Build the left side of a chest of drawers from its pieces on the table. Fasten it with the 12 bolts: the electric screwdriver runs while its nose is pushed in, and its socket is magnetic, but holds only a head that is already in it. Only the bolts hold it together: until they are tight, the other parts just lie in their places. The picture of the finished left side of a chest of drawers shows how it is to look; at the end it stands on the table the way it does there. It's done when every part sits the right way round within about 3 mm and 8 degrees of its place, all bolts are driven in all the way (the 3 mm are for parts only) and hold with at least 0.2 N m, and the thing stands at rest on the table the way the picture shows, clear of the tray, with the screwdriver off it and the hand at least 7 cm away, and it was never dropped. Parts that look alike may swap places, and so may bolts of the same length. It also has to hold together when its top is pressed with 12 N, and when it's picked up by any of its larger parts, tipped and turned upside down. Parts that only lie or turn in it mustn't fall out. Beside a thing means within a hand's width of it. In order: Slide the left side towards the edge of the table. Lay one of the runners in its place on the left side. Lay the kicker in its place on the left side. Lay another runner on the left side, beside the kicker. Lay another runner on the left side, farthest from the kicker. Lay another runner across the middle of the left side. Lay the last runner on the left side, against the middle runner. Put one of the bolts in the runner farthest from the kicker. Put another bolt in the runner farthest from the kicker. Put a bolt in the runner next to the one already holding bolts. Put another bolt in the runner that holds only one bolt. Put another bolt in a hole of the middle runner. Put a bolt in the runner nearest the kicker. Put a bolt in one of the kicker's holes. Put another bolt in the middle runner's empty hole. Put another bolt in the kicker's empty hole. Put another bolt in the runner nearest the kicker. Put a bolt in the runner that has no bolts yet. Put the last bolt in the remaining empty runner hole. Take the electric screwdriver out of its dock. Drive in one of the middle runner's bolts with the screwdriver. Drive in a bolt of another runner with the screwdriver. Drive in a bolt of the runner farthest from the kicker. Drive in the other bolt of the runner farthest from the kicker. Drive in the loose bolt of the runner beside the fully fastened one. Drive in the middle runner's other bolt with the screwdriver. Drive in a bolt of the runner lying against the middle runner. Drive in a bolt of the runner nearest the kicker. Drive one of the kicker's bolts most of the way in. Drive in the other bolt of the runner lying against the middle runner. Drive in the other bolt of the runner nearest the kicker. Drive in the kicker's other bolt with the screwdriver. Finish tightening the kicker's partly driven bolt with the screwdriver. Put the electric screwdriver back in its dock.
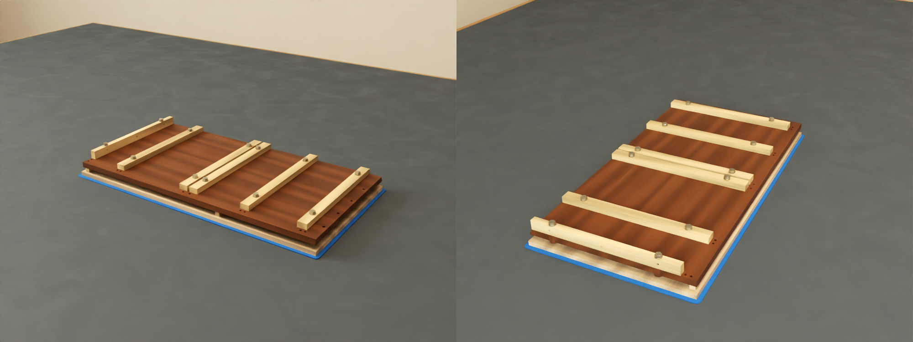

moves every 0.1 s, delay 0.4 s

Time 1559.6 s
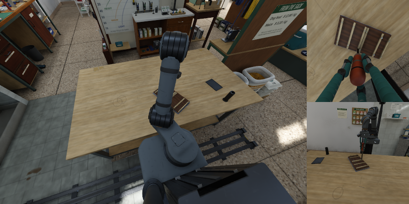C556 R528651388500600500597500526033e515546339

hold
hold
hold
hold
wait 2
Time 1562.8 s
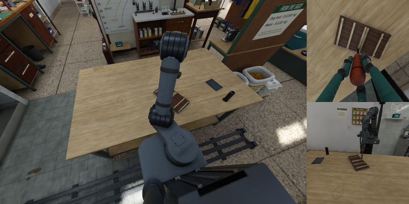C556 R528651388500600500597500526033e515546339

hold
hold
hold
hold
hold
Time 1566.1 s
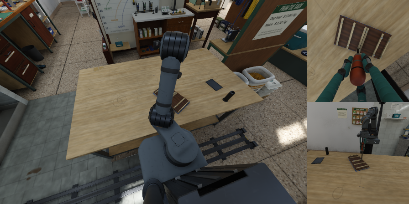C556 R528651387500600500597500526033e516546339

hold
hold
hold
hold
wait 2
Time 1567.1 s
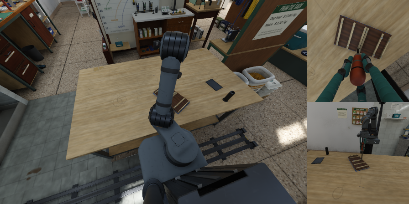C556 R528651387500600500597500526033e516546339

hold
hold
hold
hold
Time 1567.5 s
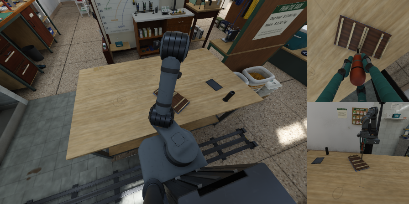C556 R528651387500600500597500526033e516546339

hold
hold
hold
hold
hold
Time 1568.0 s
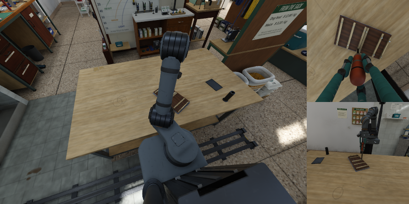C556 R528651387500600500597500526033e516546339

hold
hold
hold
hold
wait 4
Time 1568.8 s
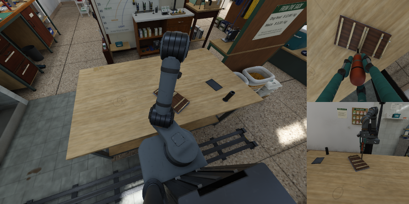C556 R528651387500600500597500526033e516546339

hold
hold
hold
hold
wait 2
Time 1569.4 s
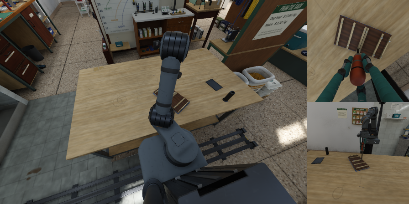C556 R528651387500600500597500526033e516546339

hold
hold
hold
hold
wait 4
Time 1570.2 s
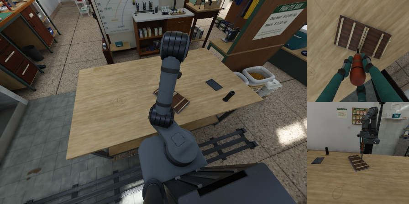C556 R528651387500600500597500526033e516546339

hold
hold
hold
hold
hold
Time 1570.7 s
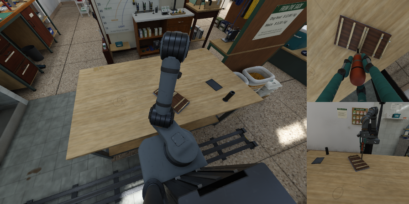C556 R528651387500600500597500526033e516546339

hold
hold
hold
hold
hold
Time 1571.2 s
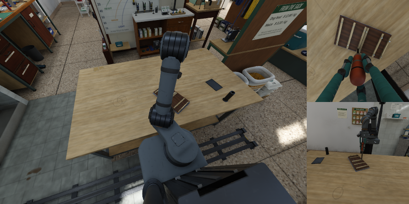C556 R528651387500600500597500526033e516546339

hold
hold
hold
hold
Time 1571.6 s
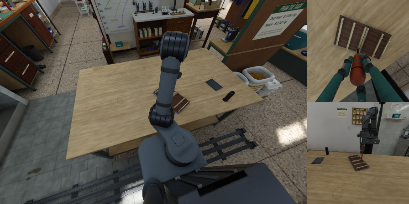C556 R528651387500600500597500526033e516546339

hold
hold
hold
hold
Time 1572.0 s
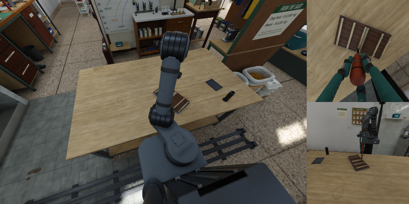C556 R528651387500600500597500526033e516546339

hold
hold
hold
hold
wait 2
